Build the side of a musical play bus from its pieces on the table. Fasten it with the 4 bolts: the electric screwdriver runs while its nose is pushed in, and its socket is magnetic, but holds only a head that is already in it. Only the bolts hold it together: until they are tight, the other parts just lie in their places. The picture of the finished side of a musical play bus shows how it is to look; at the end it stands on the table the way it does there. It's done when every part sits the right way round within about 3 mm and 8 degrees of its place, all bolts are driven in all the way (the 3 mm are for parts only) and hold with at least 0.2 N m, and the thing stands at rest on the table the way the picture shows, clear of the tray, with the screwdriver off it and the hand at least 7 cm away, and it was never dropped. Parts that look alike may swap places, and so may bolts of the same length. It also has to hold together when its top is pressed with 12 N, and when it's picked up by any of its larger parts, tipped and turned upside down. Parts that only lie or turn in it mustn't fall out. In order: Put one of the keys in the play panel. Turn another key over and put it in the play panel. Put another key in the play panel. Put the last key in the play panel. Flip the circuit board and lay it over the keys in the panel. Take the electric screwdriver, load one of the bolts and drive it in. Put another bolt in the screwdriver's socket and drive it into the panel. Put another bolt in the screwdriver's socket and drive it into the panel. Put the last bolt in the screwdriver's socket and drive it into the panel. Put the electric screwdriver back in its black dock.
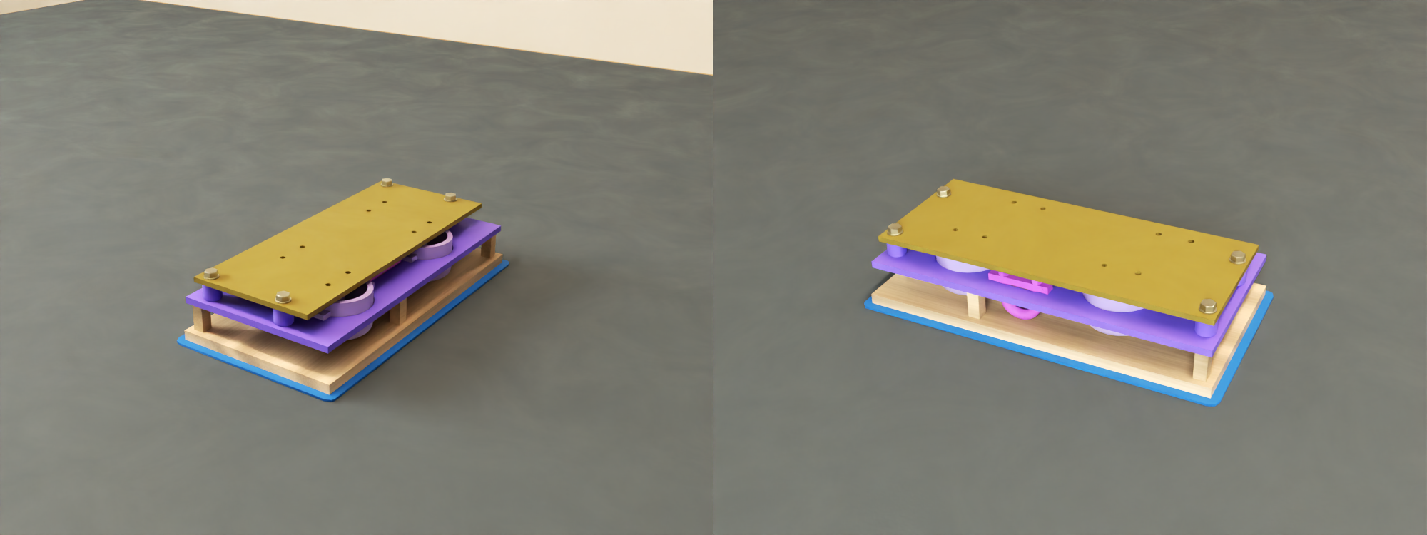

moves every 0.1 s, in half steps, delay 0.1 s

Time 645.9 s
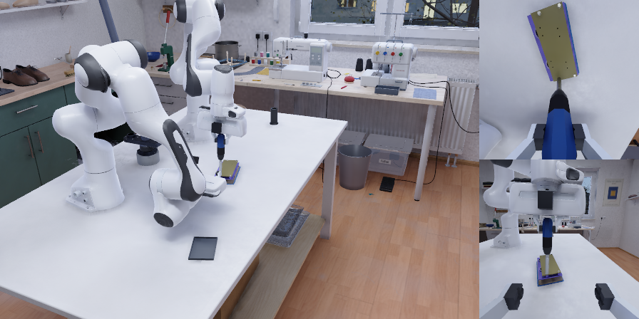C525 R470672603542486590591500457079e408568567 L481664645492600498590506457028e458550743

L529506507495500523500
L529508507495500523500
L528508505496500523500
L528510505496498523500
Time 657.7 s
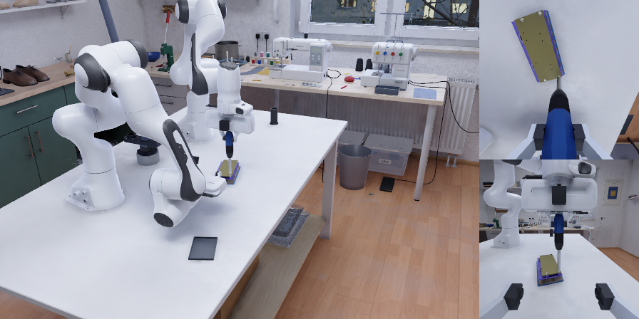C525 R470672603542486590591501457079e408568567 L489661643498600497590501457028e460550743

L500508500
L500506500
L500504500
L500506500
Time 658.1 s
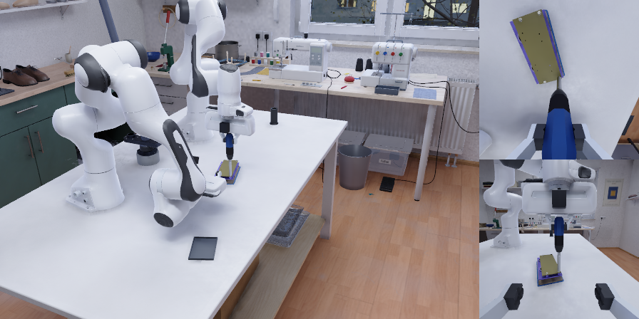C525 R470672603542486590591500457079e408568567 L489663643498600497590501457028e460551742

L500508500
L500510500
hold
L499508503
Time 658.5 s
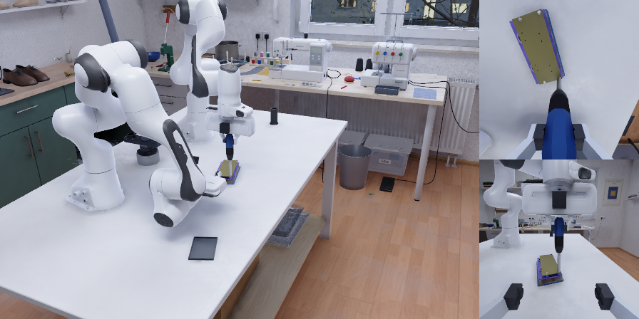C525 R470672603542486590591500457079e408568567 L489663643498600498590501457028e461551741

L499508503499500498500
hold
L500506500
hold
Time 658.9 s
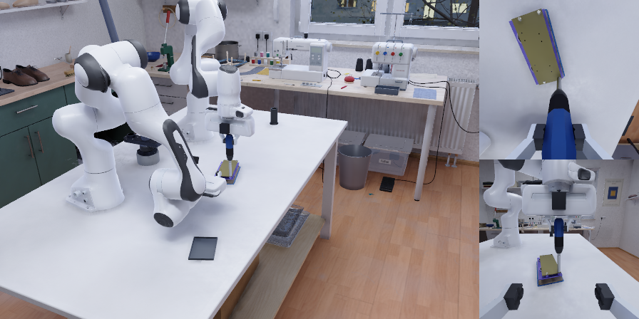C525 R470672603542486590591500457079e408568567 L489664643498600497591501457028e460551741

hold
hold
hold
hold
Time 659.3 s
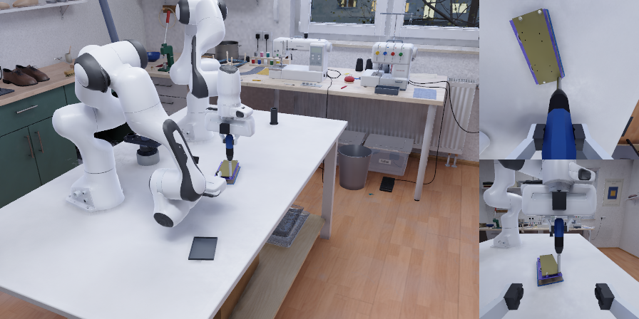C525 R470672603542486590591500457079e408568567 L489664643498600498591501458028e460551741

hold
hold
hold
hold
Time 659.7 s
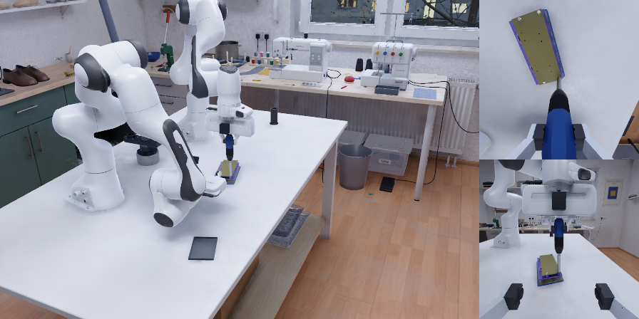C525 R470672603542486590591500457079e408568567 L489664643498600498590501457028e460551741

hold
hold
hold
hold
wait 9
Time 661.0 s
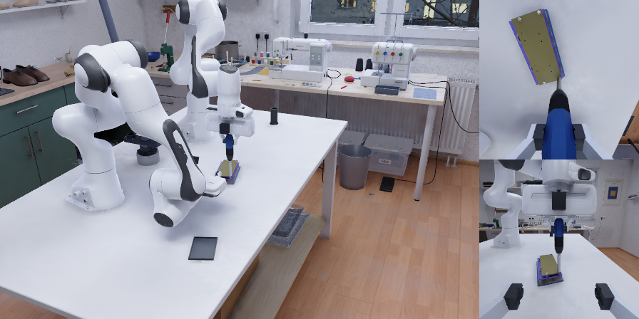C525 R470672603542486590591500457079e408568567 L489664643498600498590501457028e461551741

hold
hold
hold
hold
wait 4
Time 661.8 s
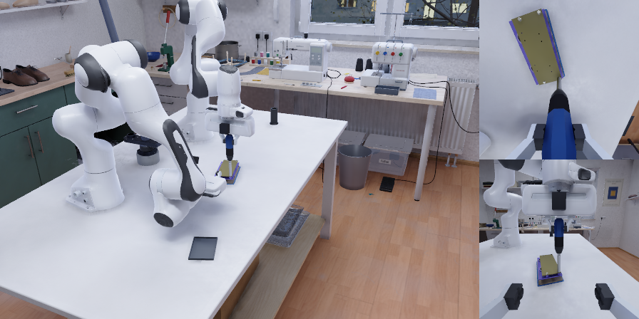C525 R470672603542486590591500457079e408568567 L489664643498600498590501457028e461551741

hold
hold
hold
hold
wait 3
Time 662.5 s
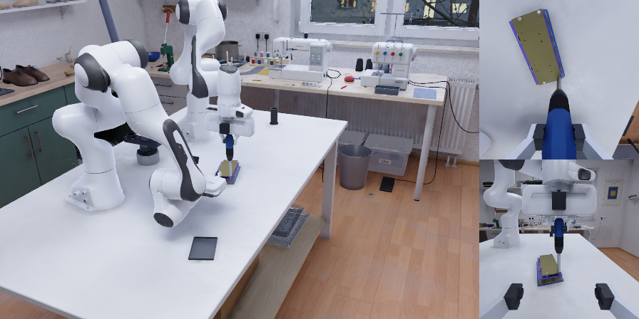C525 R470672603542486590591500457079e408568567 L489664643498600498590501457028e461551741

L498504501499500498500
L497504502498500497500
L489504504497500490500
L479504507493500483500
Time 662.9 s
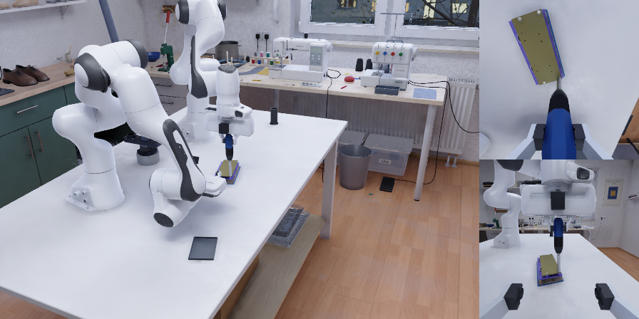C525 R470672603542486590591500457079e408568567 L488664644500600497590499457028e460551742

L473504508493500479500
L474504510493500479500
L474506510493502479500
L471508509492502477500
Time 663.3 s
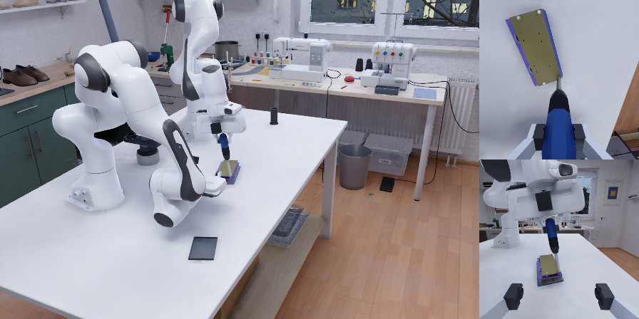C525 R470672603542486590591500457079e408568567 L483664645515599492589483458028e457549744

L471510509494500476500
L473510508494500476500
L475512509493502479500
L475512509493502479500
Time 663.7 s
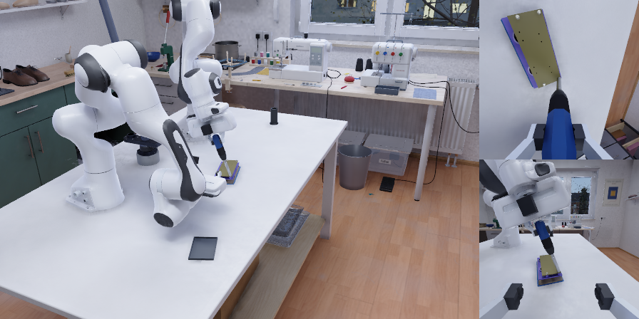C525 R470672603542486590591500457079e408568567 L477665647532594487585465460028e454548746

L479508507496500484500
L484502504497500490500
L490494503499500498500
L492484502502500503500
